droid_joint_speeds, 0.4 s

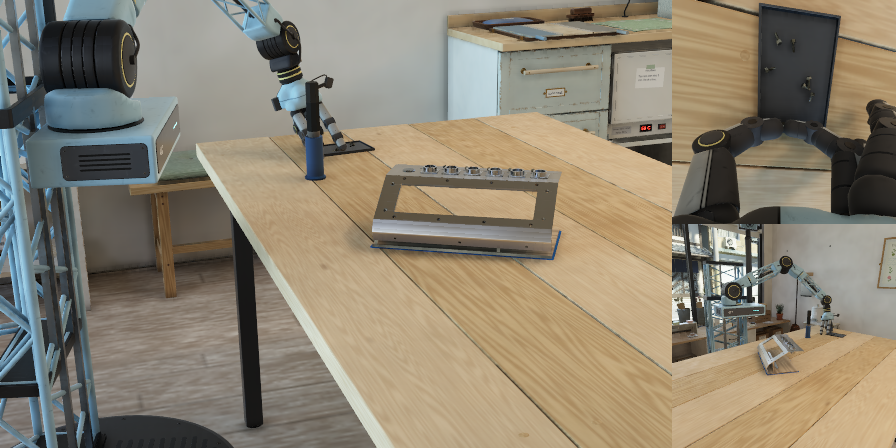R joints -85 60 -28 80 14 38 130, 443 720 11, 28 -2 -96, 33 -94 11, 0, tips 0 -13 157, 30 111 167, 0 9 160, -30 112 167. Torso joints 465. Camera 408 -1680 579, 3 95 -31, 100 -4 -3

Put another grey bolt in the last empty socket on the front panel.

[-0.01, -0.01, 0.00, 0.03, 0.00, -0.01, 0.00, 1.00, 0.000, 0.000, 0.000, 0.000, 0.000, 0.000, 0.000, 0.000, 0.000, 0.000, -0.001, 0.000, 0.000]
